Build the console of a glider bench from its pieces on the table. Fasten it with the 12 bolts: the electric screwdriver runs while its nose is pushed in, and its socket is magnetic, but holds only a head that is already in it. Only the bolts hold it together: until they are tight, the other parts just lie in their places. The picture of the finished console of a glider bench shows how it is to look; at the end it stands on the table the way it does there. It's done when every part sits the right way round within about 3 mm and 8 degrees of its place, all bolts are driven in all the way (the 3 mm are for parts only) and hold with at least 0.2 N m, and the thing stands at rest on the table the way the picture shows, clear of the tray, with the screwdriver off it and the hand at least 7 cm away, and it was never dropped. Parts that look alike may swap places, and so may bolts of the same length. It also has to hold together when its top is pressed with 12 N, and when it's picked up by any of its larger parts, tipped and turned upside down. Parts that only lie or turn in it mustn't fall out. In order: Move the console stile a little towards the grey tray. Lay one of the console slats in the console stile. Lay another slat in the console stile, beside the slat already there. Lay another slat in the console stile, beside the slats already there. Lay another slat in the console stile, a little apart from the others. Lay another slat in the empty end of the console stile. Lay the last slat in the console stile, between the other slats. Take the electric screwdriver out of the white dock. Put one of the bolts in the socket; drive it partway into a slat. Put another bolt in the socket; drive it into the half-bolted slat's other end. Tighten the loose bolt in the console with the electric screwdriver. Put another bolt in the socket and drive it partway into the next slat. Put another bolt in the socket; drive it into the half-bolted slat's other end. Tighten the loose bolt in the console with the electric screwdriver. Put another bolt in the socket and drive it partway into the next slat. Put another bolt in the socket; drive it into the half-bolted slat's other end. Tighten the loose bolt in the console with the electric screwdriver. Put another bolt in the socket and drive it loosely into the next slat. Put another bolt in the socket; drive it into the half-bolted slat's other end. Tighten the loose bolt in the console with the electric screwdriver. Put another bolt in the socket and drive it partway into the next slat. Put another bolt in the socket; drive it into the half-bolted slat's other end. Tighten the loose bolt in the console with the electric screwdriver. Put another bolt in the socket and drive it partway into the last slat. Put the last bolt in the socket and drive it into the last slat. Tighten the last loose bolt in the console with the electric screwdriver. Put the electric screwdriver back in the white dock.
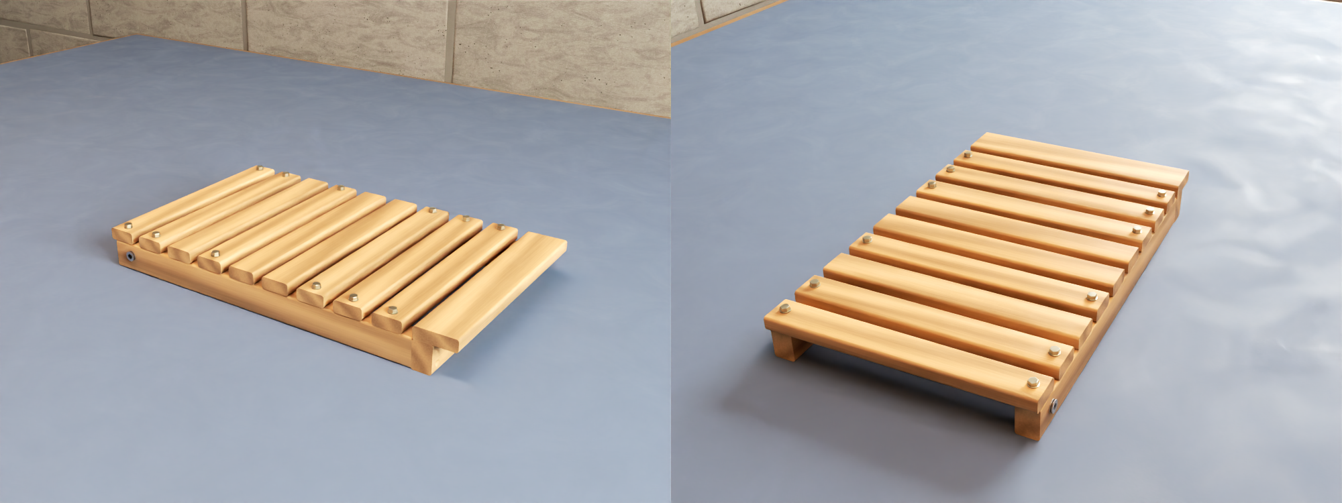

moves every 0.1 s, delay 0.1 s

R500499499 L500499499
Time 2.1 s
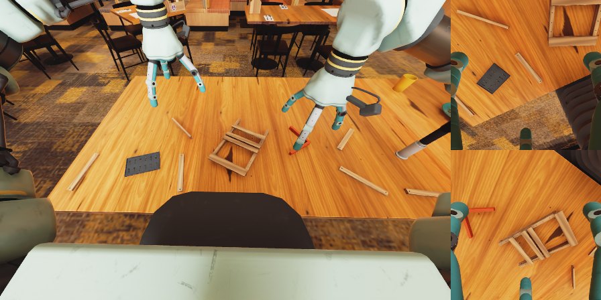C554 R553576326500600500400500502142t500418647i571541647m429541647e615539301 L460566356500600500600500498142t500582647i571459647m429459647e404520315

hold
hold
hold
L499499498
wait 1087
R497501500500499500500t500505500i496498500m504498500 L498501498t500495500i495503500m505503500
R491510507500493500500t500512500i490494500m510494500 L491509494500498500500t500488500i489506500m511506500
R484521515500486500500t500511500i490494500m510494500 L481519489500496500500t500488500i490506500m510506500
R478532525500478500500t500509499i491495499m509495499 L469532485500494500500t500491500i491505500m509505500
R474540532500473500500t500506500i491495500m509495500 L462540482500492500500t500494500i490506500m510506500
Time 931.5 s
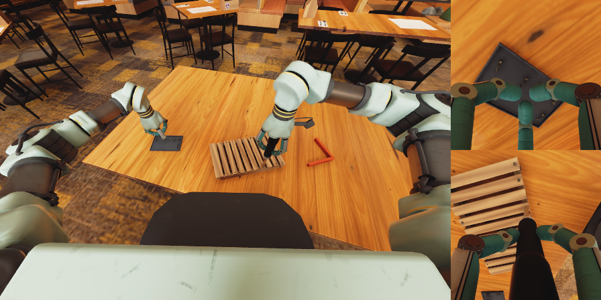C554 R537610333499600499448498415022t500483646i520511646m484508646e604558312 L420641376505599512539487591012t500514632i512493633m488493633e386578305

Rt501518490
Rt501518490
Rt501518490
Rt501518490
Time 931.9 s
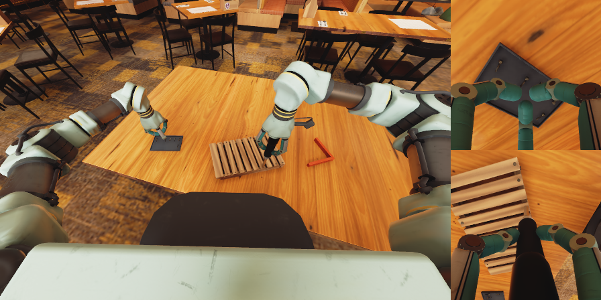C554 R537610333499600498448498415022t500483646i520511646m484508646e604558312 L420641376505599512539487591012t500514632i512493633m488493633e386578305

Rt501518490
Rt501518490
Rt501518490
Rt501518490i472485481
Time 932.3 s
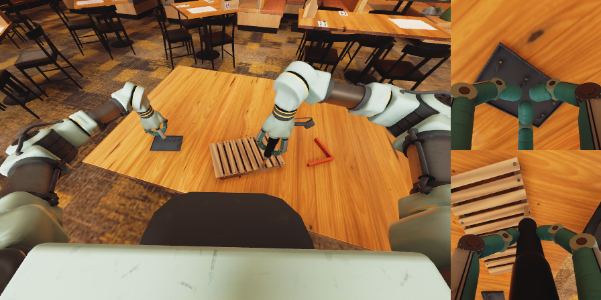C554 R537610333499600498448498415022t500483646i520511646m484508646e604558312 L420641376505599512539487591012t500514632i512493633m488493633e386578305

R500503499t501518490
R500507498t501518490
R500510498t501518490
R500513498t501518490
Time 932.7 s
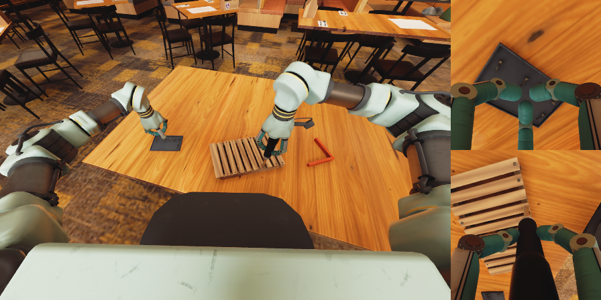C554 R537611333499600499448498415022t500483646i520511646m485508646e604558312 L420641376505599512539487591012t500514632i512493633m488493633e386578305

R500516499t501518490e499516499
R500520499t500519489i473485484m526486482 Le503505501
R501521499
hold
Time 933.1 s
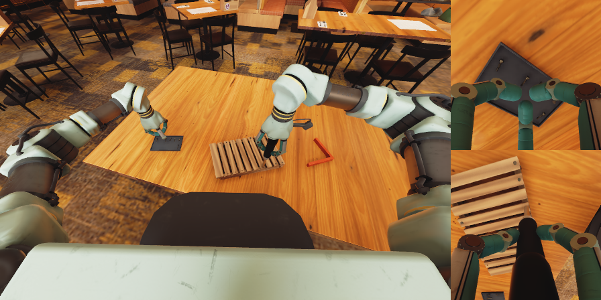C554 R537611334499600499448499415022t500483646i521511646m485508646e604560313 L420641377505599513539486591012t500514632i512493633m488493633e387579306

L501499501500500500500
hold
hold
hold
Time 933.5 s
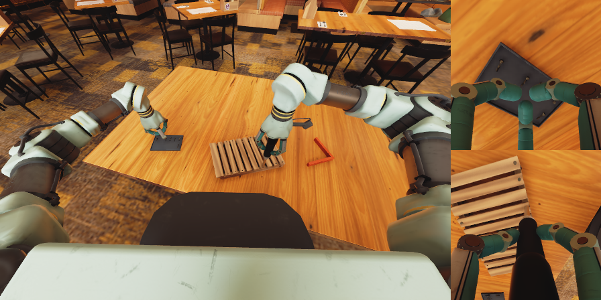C554 R537611334500600499448499415022t500483645i521511646m485508646e604560313 L420641377505599513539486591012t500514632i512493633m488493633e387579307

hold
R502520498
R503521497
hold
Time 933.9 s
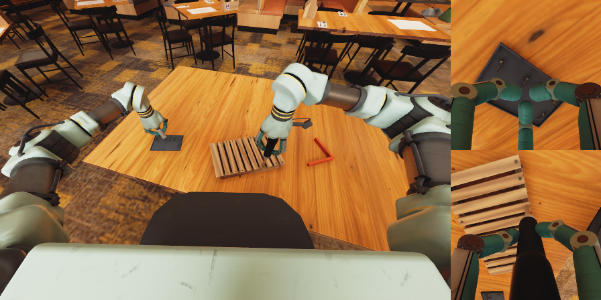C554 R537611335499600499448499414022t500483645i523509646m487509646e604560313 L420641377505599513539486591012t500514632i512493633m488493633e387579306

hold
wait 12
R503515497
R503504497
R504499497
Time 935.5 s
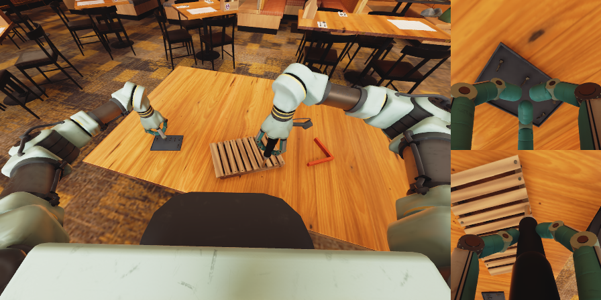C554 R537611334499600499448499415022t500483645i523509646m487509646e604560313 L420641377505599513539486591012t500514632i512493633m488493633e387579306

R505497496500500502500
R510496495501500506500
R517498494501500512500
R524501493502500517500
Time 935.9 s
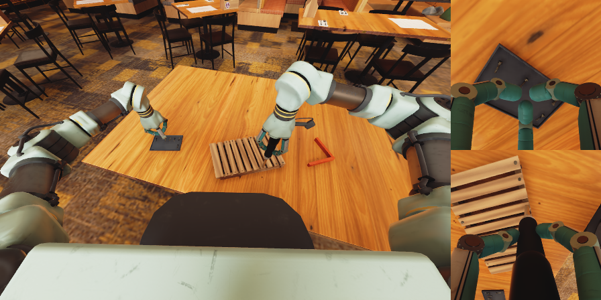C555 R538609333495600499448497414022t500483645i523509646m487509646e608561308 L420641376505599512539486591012t500514632i512493633m488493633e387579305

R529504494502500521500
R530506494503500523500
R531507494503500524500
R528506493502500521500m525486483
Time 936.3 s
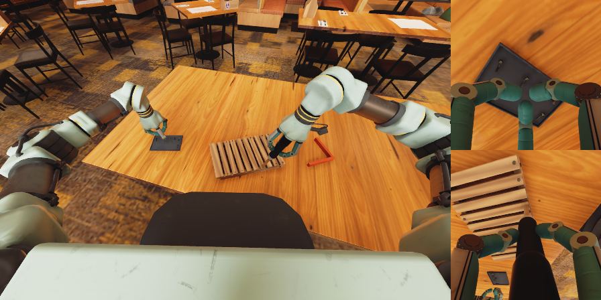C554 R547611332468595503451486414022t500483646i523509646m486508646e623569291 L420640376505599513539486591012t500514632i512493633m488493633e386579305

R523504494502500516500
R515496496i472487484
R507486498499500500500
R496475500498500492500
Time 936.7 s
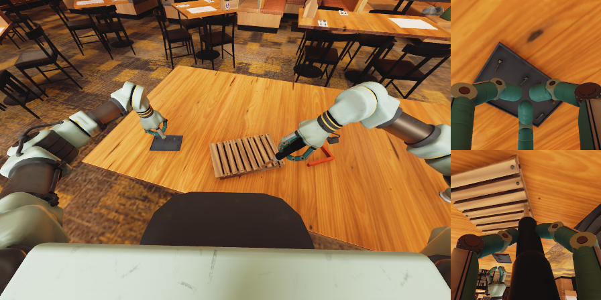C554 R552611330455589505453481414022t500483646i523509646m486508646e630570281 L420640376505599513539487591012t500514632i512493633m488493633e386579305

R486469502497500484500
R476469502497500479500
R469472504497500476500
R465479504497500476500
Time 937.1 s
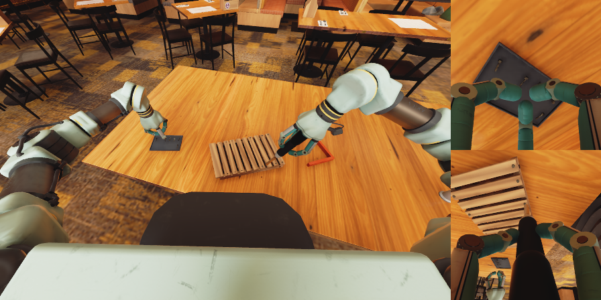C554 R547602331475597501450488414022t500483646i523509646m487508646e621562296 L420640376505599512539487591012t500514632i512493633m488493633e386579305

R463486505497500476500i472486484
R470491503498500480500m525487483
R481495501
hold
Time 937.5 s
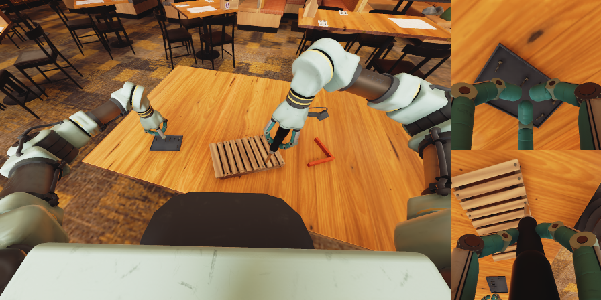C555 R538598333498600499448498414022t500483646i523509646m487508646e605552311 L420641376505599512539487591012t500514632i512493633m488493633e387579305

hold
hold
hold
hold
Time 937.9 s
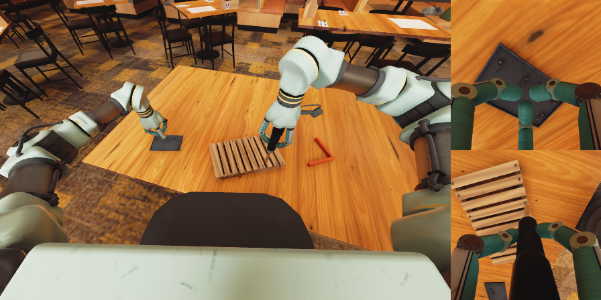C555 R537599333499600499448498414022t500483646i523509646m487508646e603552312 L420640376505599513539486591012t500514632i512493633m488493633e386579305

hold
hold
hold
hold
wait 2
